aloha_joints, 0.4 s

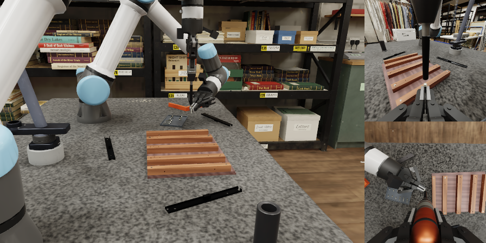R joints 47 36 54 89 90 47, 468 211 274, 0 -1 -100, 0 -100 1, 34. L joints -14 29 103 68 52 17, 487 233 101, -53 -77 -34, -82 57 0, 2. Camera 337 -841 379, 9 95 -30, 100 -9 1
[-0.240, 0.501, 1.806, 1.188, 0.901, 0.291, 0.02, 0.819, 0.621, 0.935, 1.555, 1.575, 0.815, 0.40]

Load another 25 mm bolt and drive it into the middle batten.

[-0.237, 0.499, 1.814, 1.193, 0.899, 0.291, 0.00, 0.819, 0.620, 0.936, 1.555, 1.575, 0.815, 0.29]
